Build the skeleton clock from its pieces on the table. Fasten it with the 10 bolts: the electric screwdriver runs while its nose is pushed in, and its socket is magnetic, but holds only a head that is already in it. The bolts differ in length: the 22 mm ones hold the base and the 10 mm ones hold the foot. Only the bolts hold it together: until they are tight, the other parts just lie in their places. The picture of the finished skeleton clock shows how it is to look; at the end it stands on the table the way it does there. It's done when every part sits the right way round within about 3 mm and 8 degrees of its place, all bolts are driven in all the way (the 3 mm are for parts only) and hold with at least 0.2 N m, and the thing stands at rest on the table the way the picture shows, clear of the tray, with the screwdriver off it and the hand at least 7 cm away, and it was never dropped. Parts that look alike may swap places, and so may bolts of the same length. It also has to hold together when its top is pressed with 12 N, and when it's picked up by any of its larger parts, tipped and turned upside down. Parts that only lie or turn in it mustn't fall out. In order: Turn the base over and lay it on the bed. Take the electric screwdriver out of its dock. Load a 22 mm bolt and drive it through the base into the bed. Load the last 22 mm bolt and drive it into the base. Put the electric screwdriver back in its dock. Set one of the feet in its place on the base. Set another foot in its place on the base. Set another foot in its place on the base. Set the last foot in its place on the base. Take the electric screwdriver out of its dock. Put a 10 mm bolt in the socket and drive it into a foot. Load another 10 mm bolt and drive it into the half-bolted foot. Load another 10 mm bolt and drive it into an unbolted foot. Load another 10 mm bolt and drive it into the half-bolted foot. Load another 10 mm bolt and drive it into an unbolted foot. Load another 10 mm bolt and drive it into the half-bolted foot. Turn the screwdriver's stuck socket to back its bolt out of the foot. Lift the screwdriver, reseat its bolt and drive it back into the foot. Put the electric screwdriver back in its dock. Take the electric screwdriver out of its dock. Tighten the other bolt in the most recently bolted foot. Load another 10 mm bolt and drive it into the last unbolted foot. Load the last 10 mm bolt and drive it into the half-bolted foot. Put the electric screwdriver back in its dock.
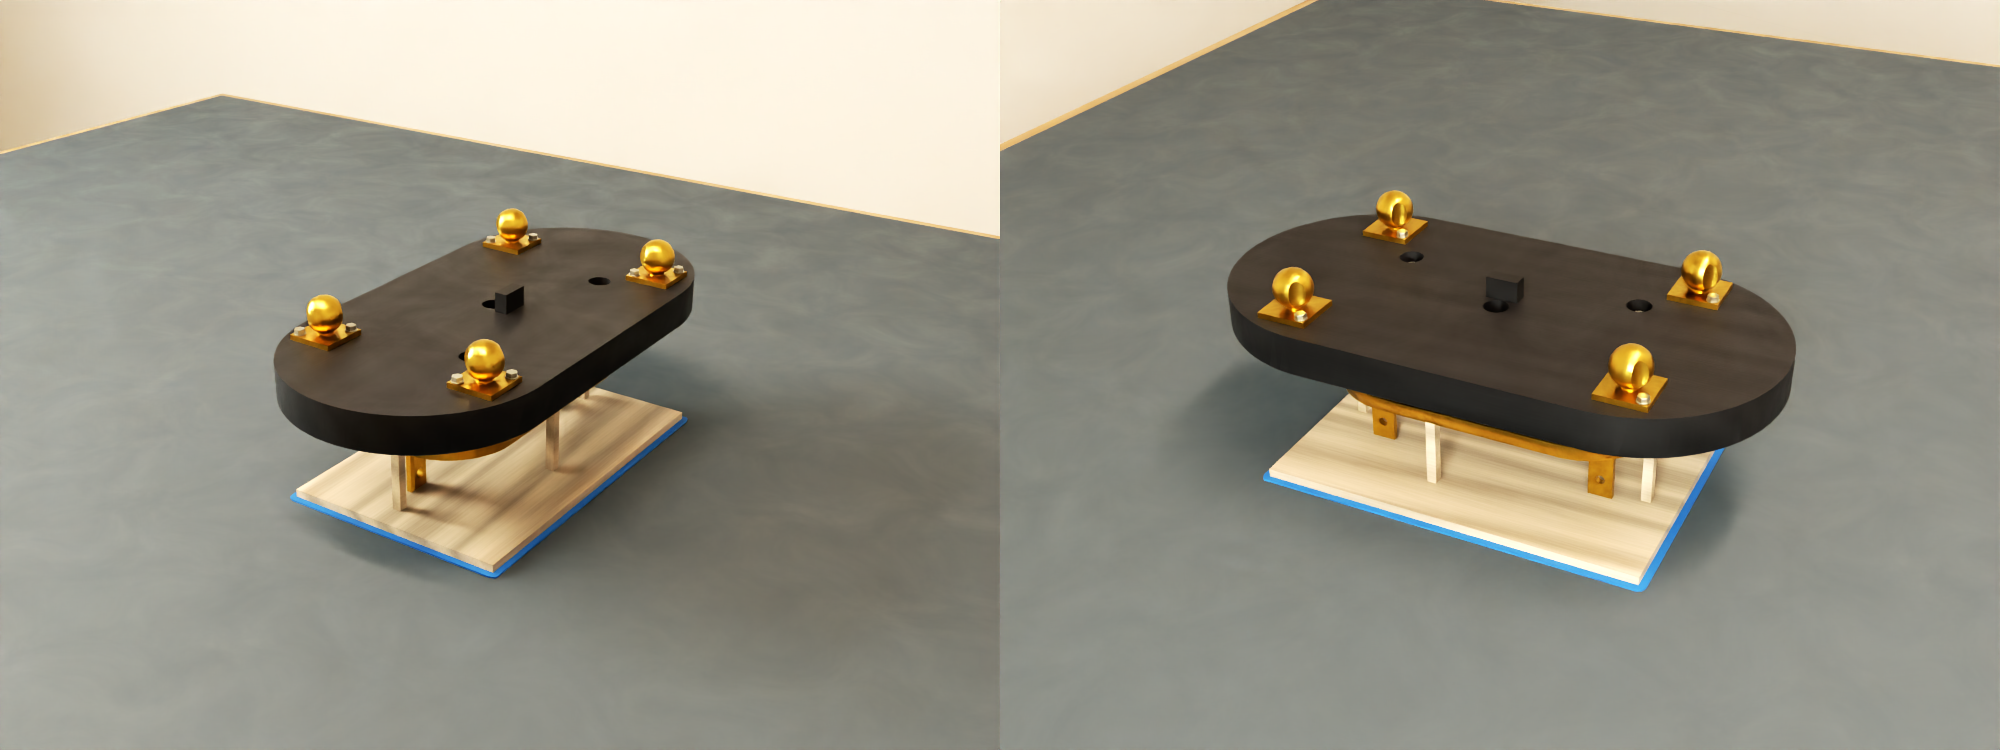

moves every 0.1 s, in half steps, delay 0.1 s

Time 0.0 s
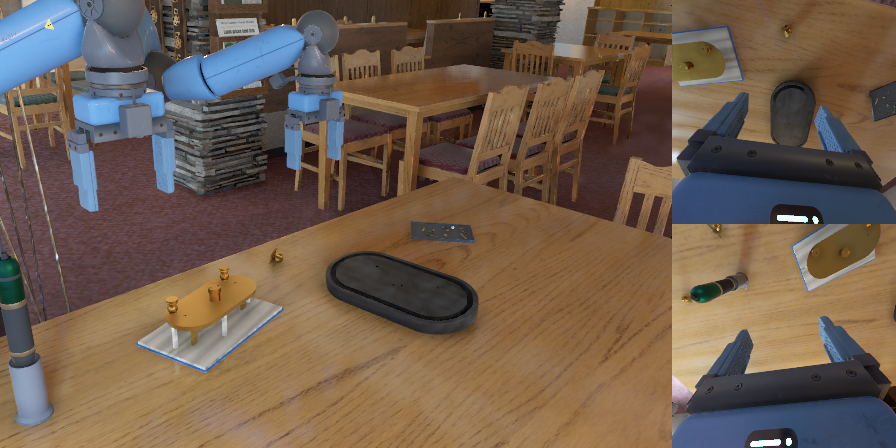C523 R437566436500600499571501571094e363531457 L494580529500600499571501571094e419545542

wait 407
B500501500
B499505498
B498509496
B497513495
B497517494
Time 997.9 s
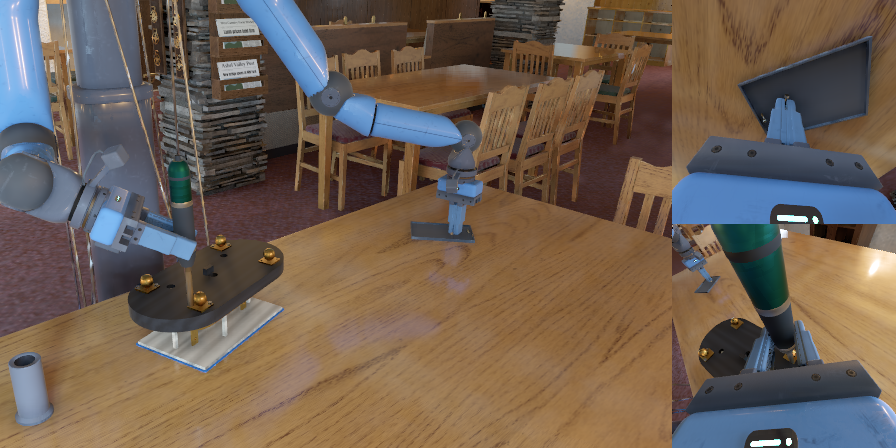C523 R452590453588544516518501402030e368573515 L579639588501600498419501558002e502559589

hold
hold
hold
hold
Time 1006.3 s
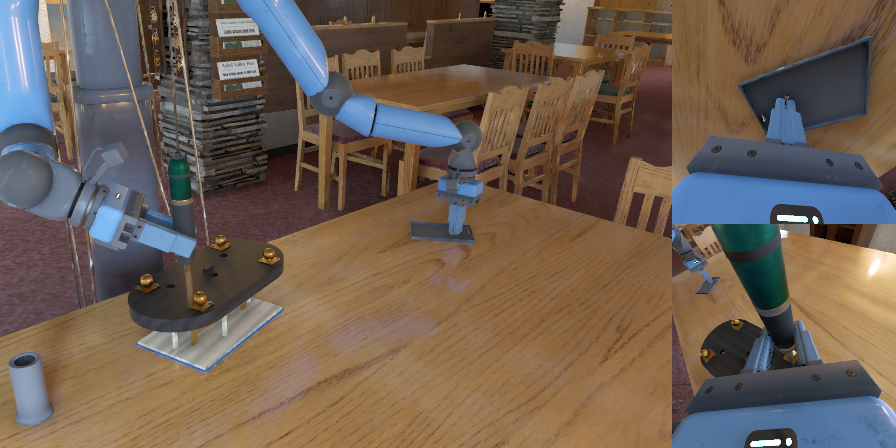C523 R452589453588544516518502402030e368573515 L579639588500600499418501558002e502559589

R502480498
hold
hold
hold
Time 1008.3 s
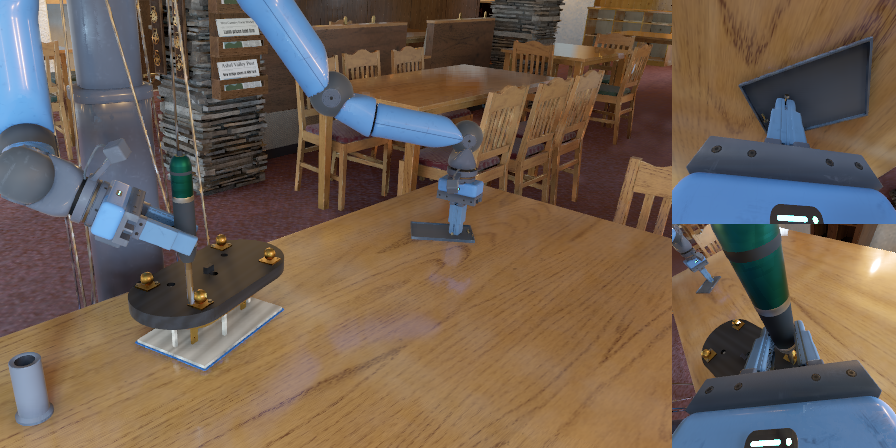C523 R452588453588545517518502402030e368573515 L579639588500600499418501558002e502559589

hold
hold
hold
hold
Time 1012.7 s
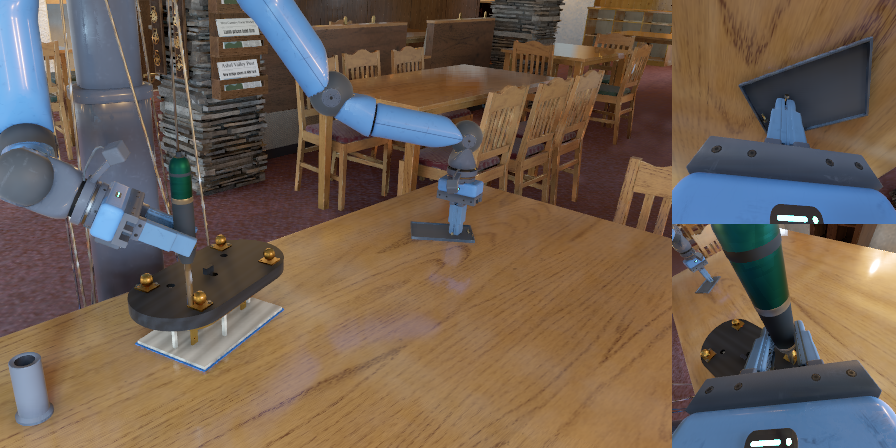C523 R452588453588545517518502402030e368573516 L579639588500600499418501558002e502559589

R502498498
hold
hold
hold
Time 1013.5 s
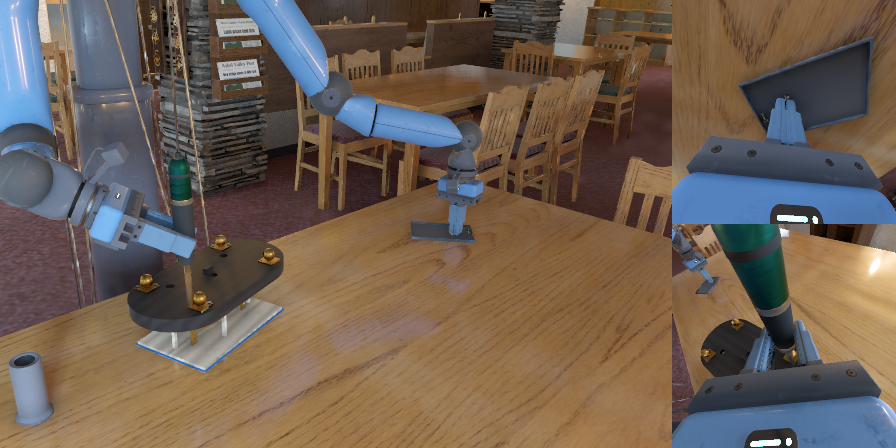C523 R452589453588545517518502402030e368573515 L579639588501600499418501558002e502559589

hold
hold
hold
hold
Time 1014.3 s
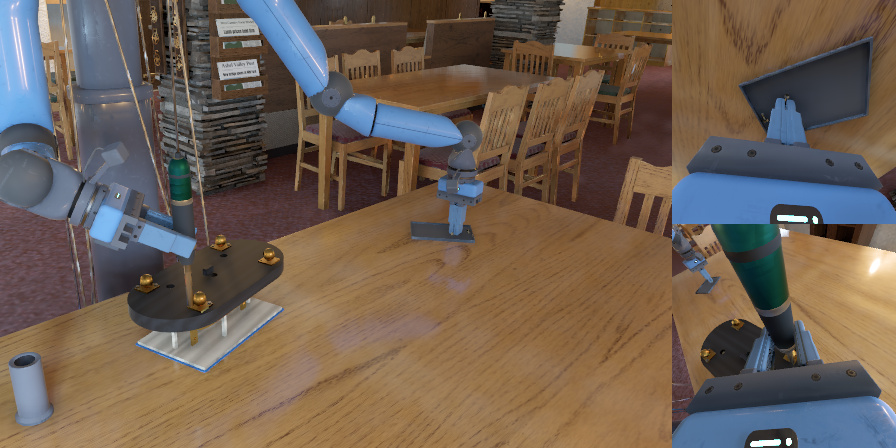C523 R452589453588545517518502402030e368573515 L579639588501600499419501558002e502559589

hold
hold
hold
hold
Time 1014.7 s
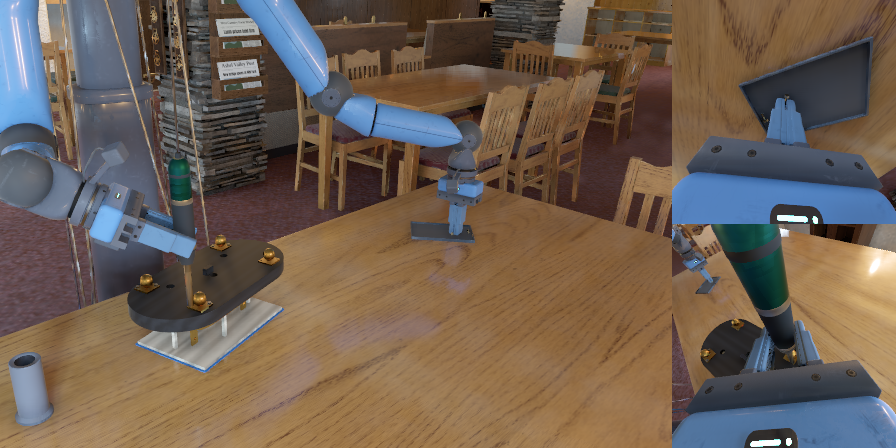C523 R452589453588545517518502402030e368573515 L579639588501600499419501558002e502559589

hold
hold
hold
hold
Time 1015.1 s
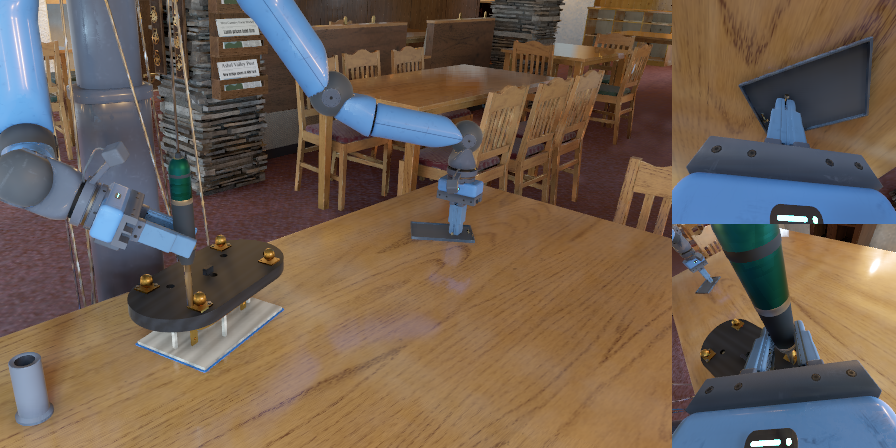C523 R452589453588545517518502402030e368573515 L579639588501600499419501558002e502559589

hold
hold
hold
hold
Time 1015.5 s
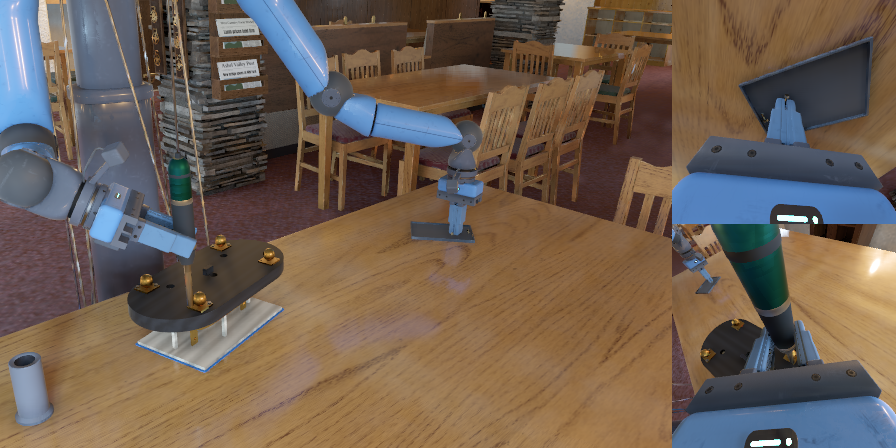C523 R452589453588545517518502402030e368573515 L579639588501600499419501558002e502559589

hold
hold
hold
hold
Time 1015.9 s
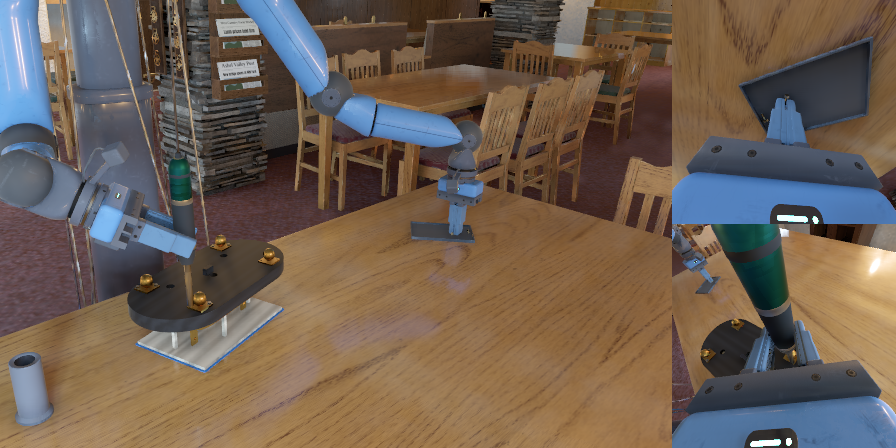C523 R452589453588545517518502402030e368573515 L579639588501600499419501558002e502559589

hold
hold
hold
hold
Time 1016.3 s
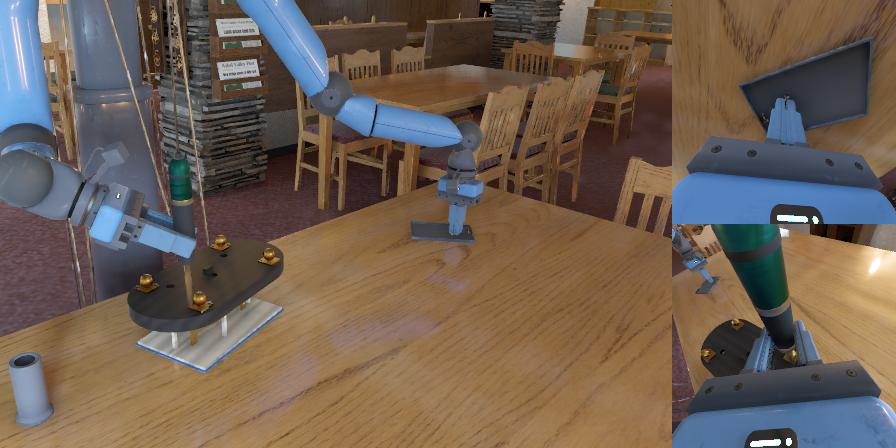C523 R452589453588545517518502402030e368573515 L579639588501600499419501558002e502559589

hold
hold
hold
hold
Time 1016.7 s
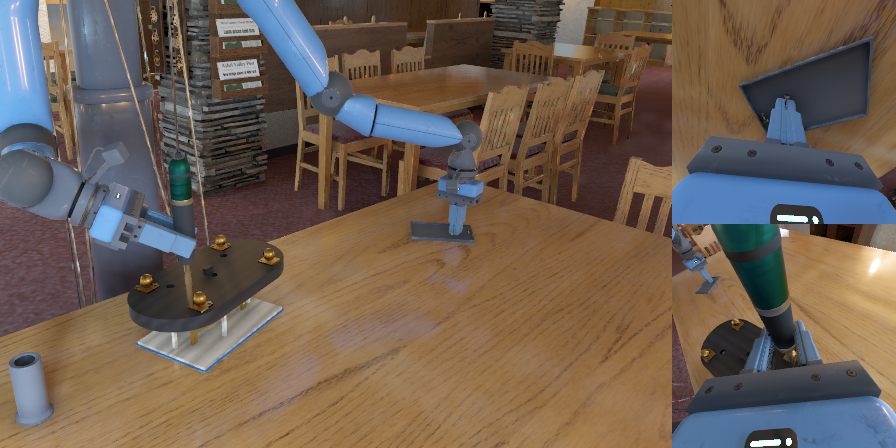C523 R452589453588545517518502402030e368573515 L579639588501600499419501558002e502559589

hold
hold
hold
hold
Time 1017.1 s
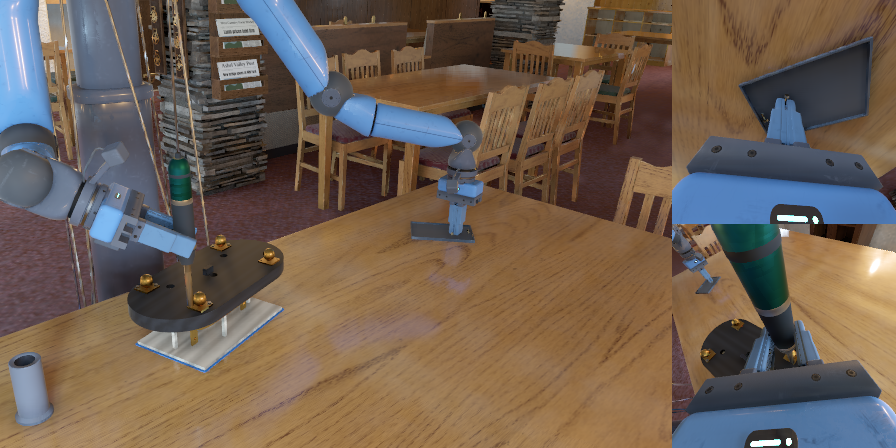C523 R452589453588545517518502402030e368573515 L579639588501600499419501558002e502559589

hold
hold
hold
hold
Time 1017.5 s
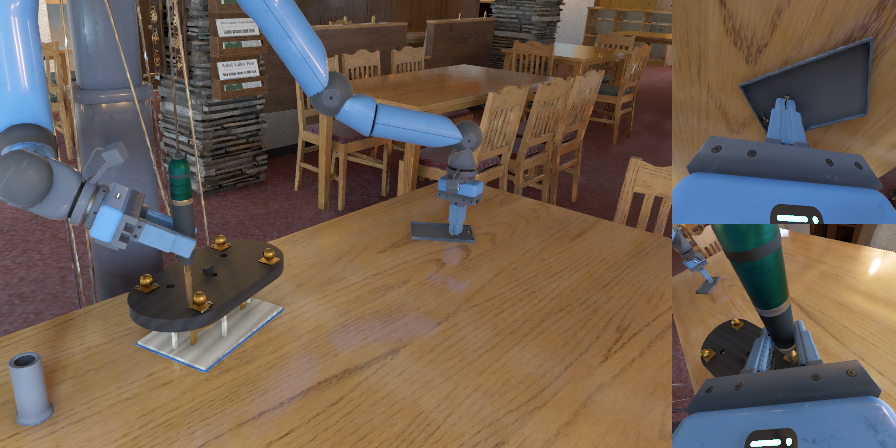C523 R452589453588545517518502402030e368573515 L579639588501600499419501558002e502559589

hold
hold
hold
hold
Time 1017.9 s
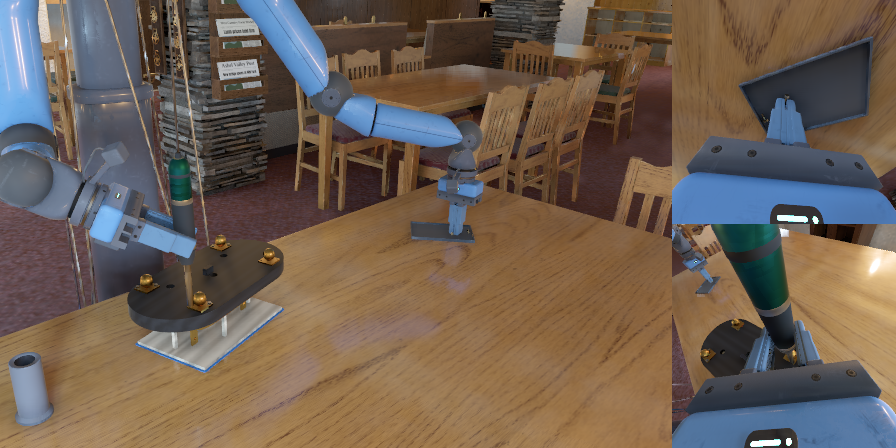C523 R452589453588545517518502402030e368573515 L579639588501600499419501558002e502559589

hold
hold
hold
hold
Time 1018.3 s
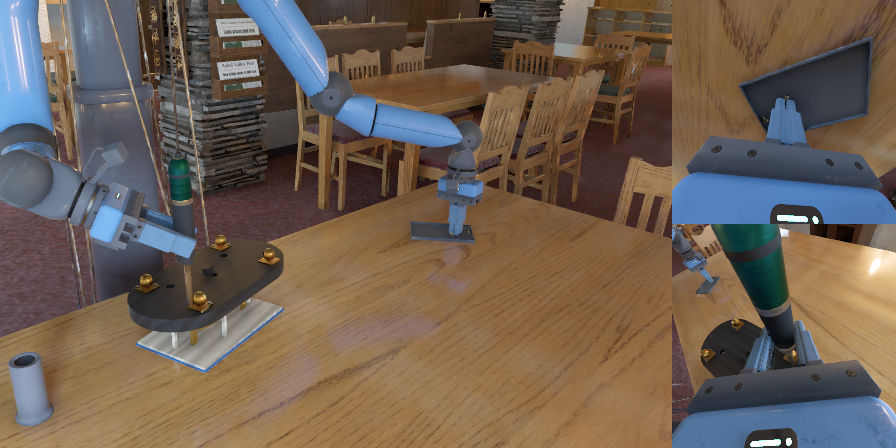C523 R452589453588545517518502402030e368573515 L579639588501600499419501558002e502559589

hold
hold
hold
hold
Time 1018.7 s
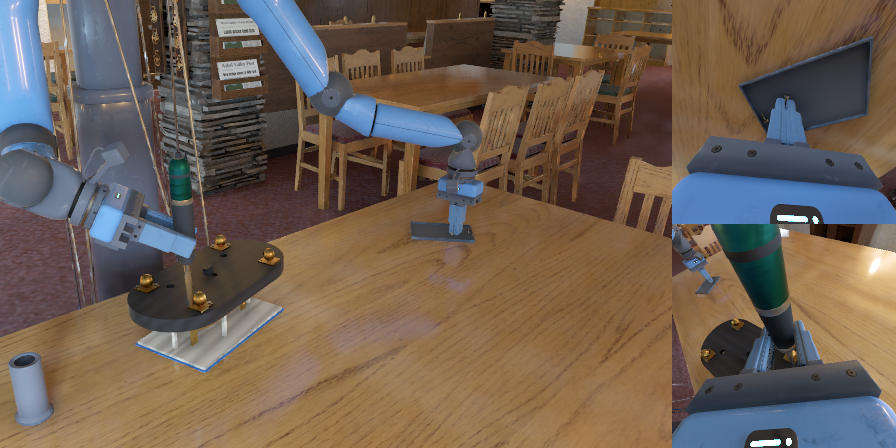C523 R452589453588545517518502402030e368573515 L579639588501600499419501558002e502559589

hold
hold
hold
hold
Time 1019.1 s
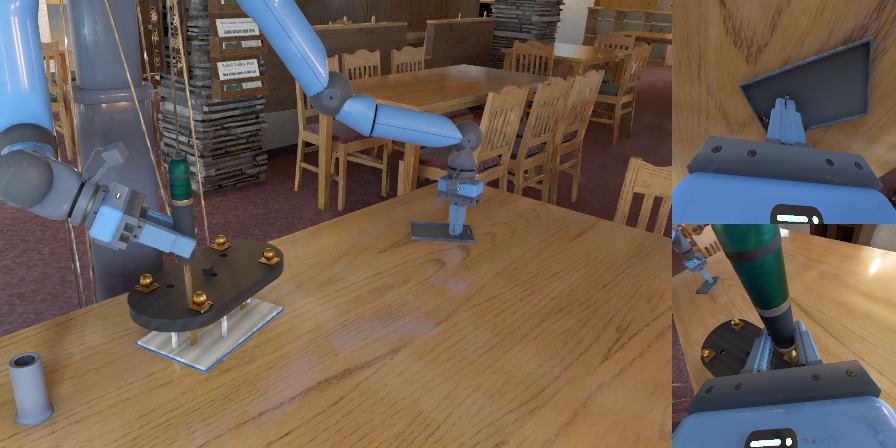C523 R452589453588545517518502402030e368573515 L579639588501600499419501558002e502559589

hold
hold
hold
hold
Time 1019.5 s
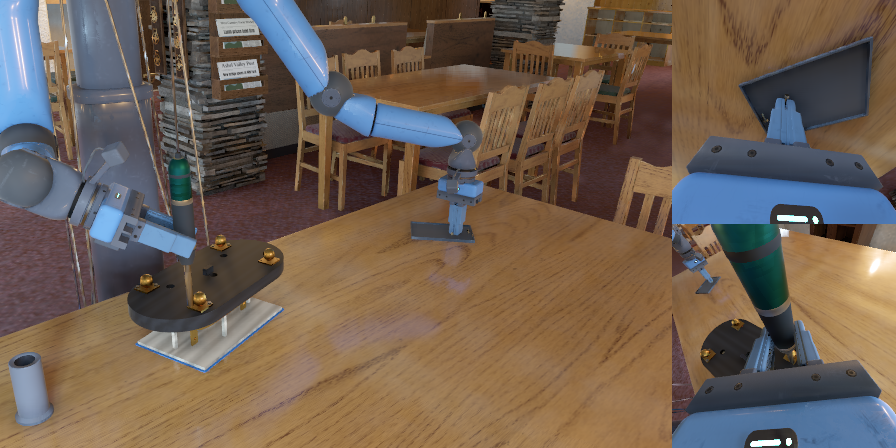C523 R452589453588545517518502402030e368573515 L579639588501600499419501558002e502559589

hold
hold
hold
hold
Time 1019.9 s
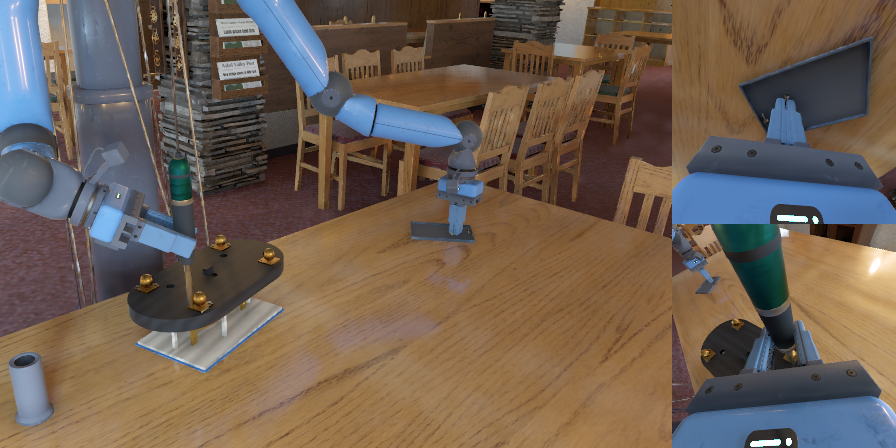C523 R452589453588545517518502402030e368573515 L579639588501600499419501558002e502559589

hold
hold
hold
hold
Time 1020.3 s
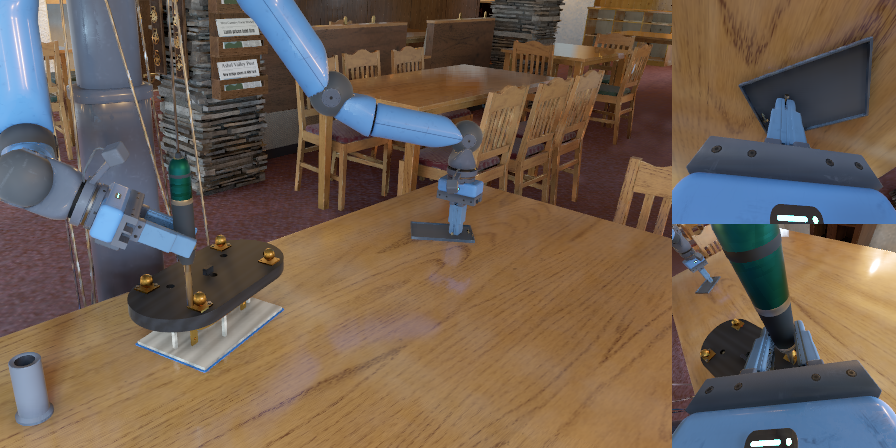C523 R452589453588545517518502402030e368573515 L579639588501600499419501558002e502559589

hold
hold
hold
hold
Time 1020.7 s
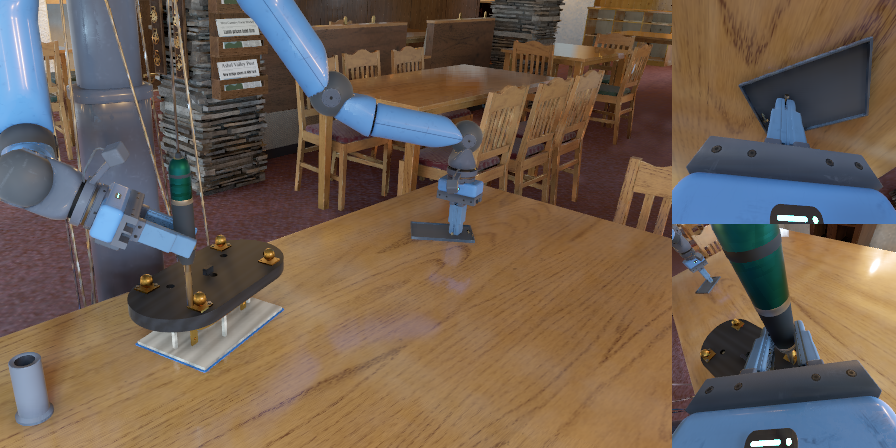C523 R452589453588545517518502402030e368573515 L579639588501600499419501558002e502559589

hold
hold
hold
hold
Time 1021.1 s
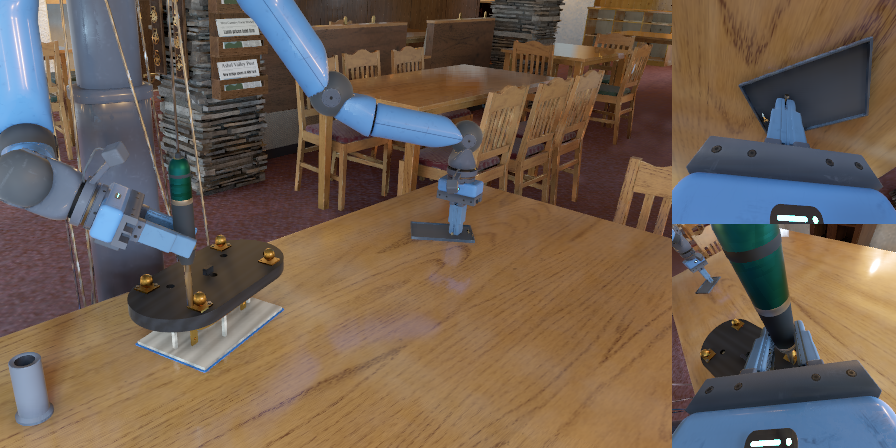C523 R452589453588545517518502402030e368573515 L579639588501600499419501558002e502559589

hold
hold
hold
hold
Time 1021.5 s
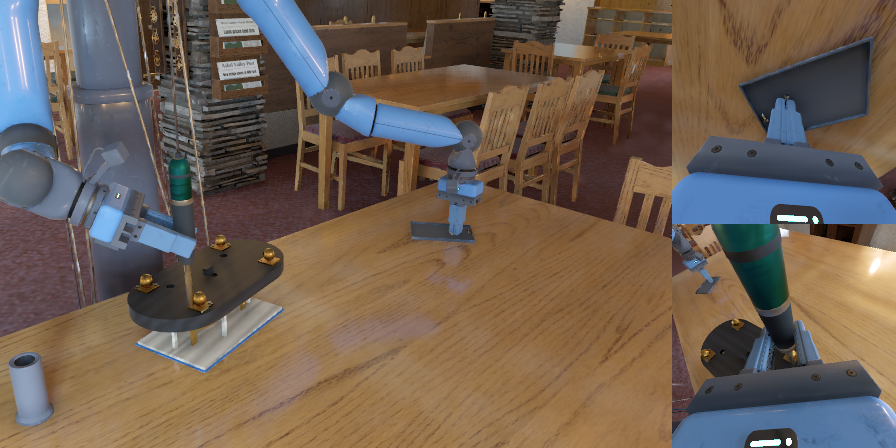C523 R452589453588545517518502402030e368573515 L579639588501600499419501558002e502559589

hold
hold
hold
hold
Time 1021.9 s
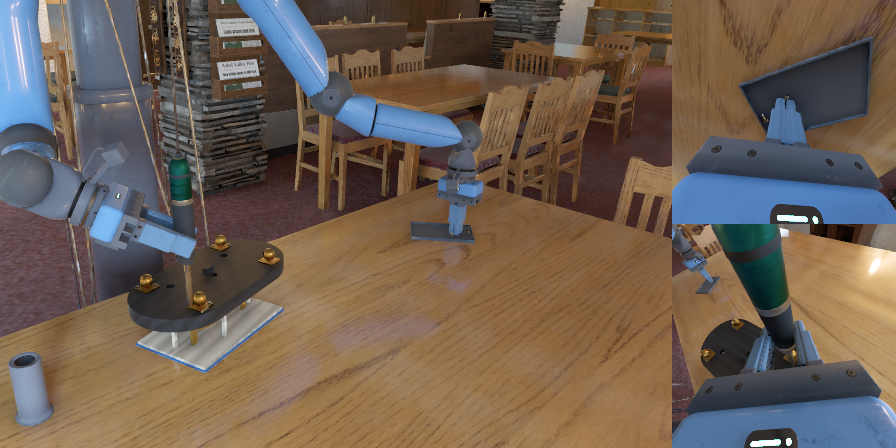C523 R452589453588545517518502402030e368573515 L579639588501600499419501558002e502559589

hold
hold
hold
hold
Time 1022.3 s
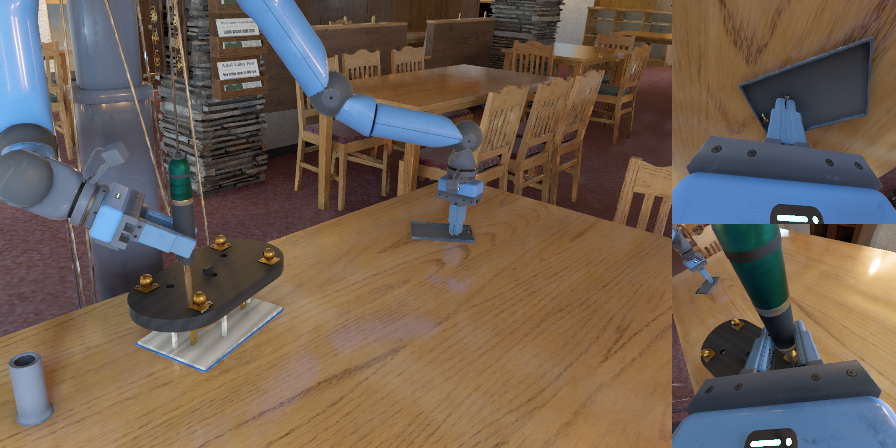C523 R452589453588545517518502402030e368573515 L579639588501600499419501558002e502559589

hold
hold
hold
hold
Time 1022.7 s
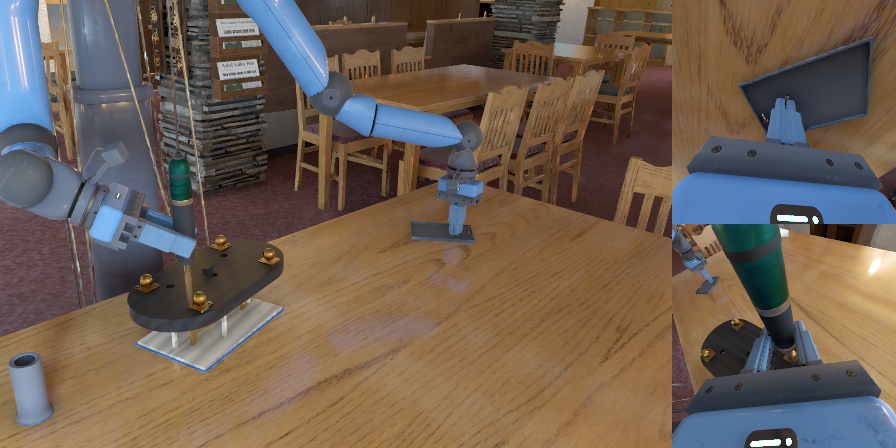C523 R452589453588545517518502402030e368573515 L579639588501600499419501558002e502559589

hold
hold
hold
hold
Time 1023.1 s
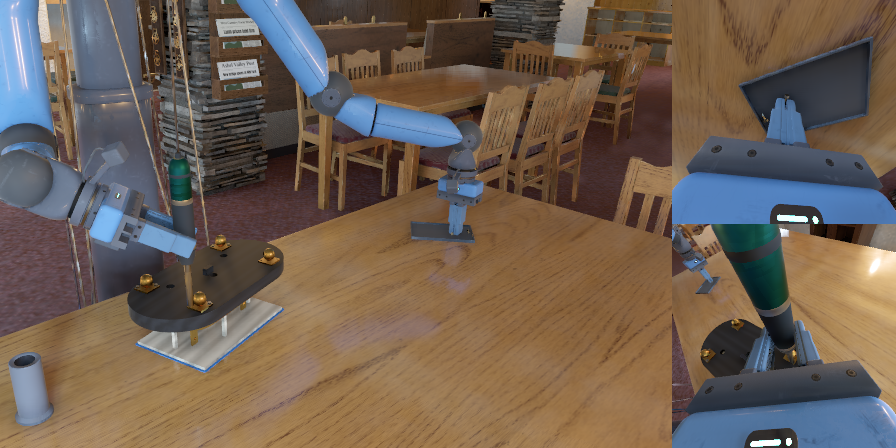C523 R452589453588545517518502402030e368573515 L579639588501600499419501558002e502559589

hold
hold
hold
hold
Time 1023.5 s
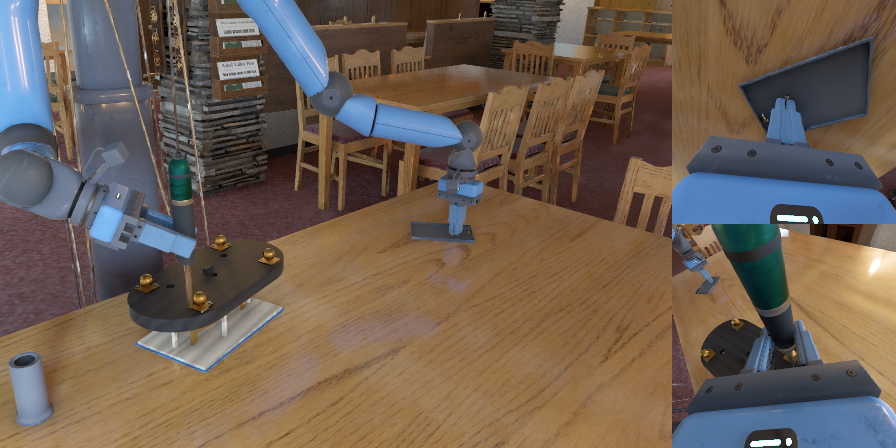C523 R452589453588545517518502402030e368573515 L579639588501600499419501558002e502559589

hold
hold
hold
hold
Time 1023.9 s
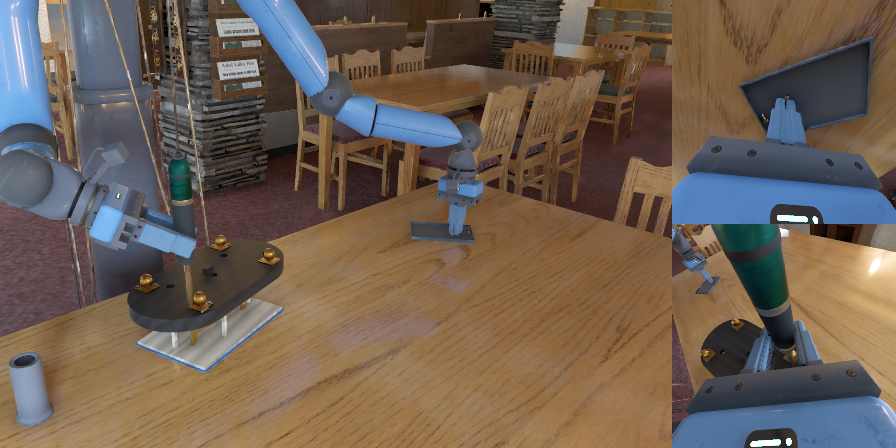C523 R452589453588545517518502402030e368573515 L579639588501600499419501558002e502559589

hold
hold
hold
hold
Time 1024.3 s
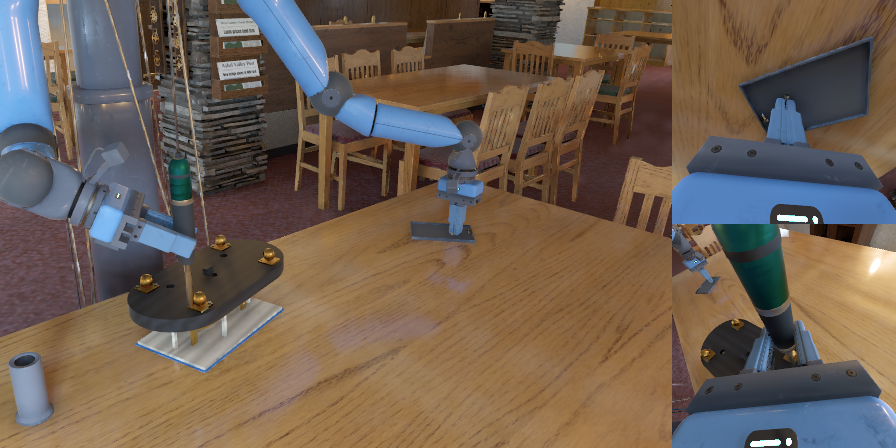C523 R452589453588545517518502402030e368573515 L579639588501600499419501558002e502559589

hold
hold
hold
hold
